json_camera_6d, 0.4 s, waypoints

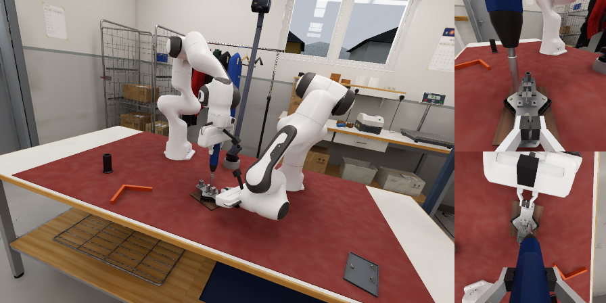R -51 -7 926, -12 93 35, -54 23 -81, 34. L -6 169 961, -73 -14 67, 69 -17 71, 3. Camera 576, 13 -93 -35
{"right": {"position": [-0.051, -0.007, 0.926], "rotation": [0.833, 0.287, -0.473, -0.539, 0.229, -0.810], "gripper": 0.034}, "left": {"position": [-0.006, 0.169, 0.961], "rotation": [-0.015, -0.977, -0.215, 0.687, -0.166, 0.708], "gripper": 0.003}}

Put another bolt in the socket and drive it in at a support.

{"right": {"position": [-0.054, 0.008, 0.931], "rotation": [0.834, 0.286, -0.472, -0.538, 0.229, -0.811], "gripper": 0.024}, "left": {"position": [-0.009, 0.171, 0.963], "rotation": [-0.017, -0.977, -0.214, 0.686, -0.167, 0.709], "gripper": 0.007}}
